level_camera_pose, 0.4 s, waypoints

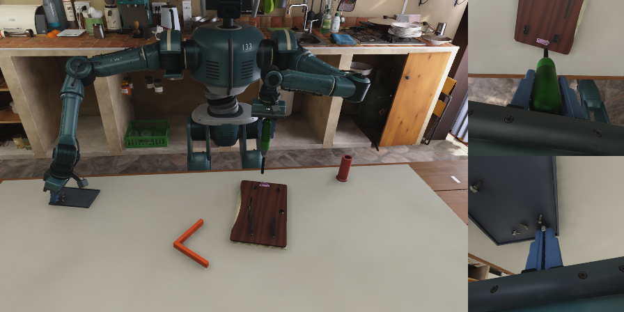R -627 765 863, -43 90 0, -2 -1 -100, 2. L 125 547 971, 0 100 0, -99 0 11, 33. Base. Camera 1543, 1 55 83, 100 -2 0
R343691466457590500498499400002 L531637493500600500401500511033 B500500500

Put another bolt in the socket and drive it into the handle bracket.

R346683466460592500499500400000 L521633487500600500401500511000
